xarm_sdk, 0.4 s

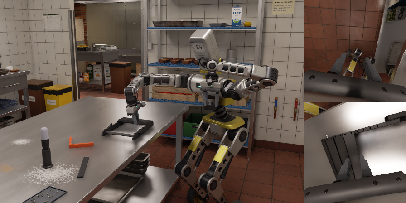R 481 -219 51, -27 -6 -96, 83 48 -26, 25. L 334 267 237, 0 0 -100, 34 -94 -1, 50. Base. Camera 1573 1344 653, -60 -76 -24, -79 62 -1
right.set_servo_cartesian([480.9, -218.6, 50.8, -164.7, -4.7, 118.9])
right.set_gripper_position(195)
left.set_servo_cartesian([333.9, 267.1, 236.8, -179.7, 0.1, 20.2])
left.set_gripper_position(384)
base.move(0.0, 0.0, 0.0)

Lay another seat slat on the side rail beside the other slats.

right.set_servo_cartesian([481.7, -219.2, 49.7, -164.8, -4.7, 118.4])
right.set_gripper_position(311)
